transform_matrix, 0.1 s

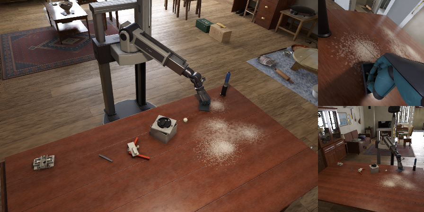R 589 365 759, -15 9 -99, 96 25 -12, 0, tips 18 40 103, 20 53 102, 6 33 77, -8 29 70, -17 31 62. Base. Camera 1607 -628 1919, -65 38 -66, 48 88 3
matrix: -0.235 0.961 -0.148 0.589 0.964 0.249 0.088 0.365 0.121 -0.122 -0.985 0.759; gripper: 0.000; thumb: 0.018 0.040 0.103; index: 0.020 0.053 0.102; middle: 0.006 0.033 0.077; ring: -0.008 0.029 0.070; little: -0.017 0.031 0.062
base: 0.000 0.000 0.000

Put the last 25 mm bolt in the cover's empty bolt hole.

matrix: -0.234 0.961 -0.148 0.589 0.965 0.249 0.088 0.365 0.121 -0.122 -0.985 0.758; thumb: 0.019 0.044 0.101; index: 0.020 0.052 0.101; ring: -0.008 0.029 0.068; little: -0.016 0.031 0.063
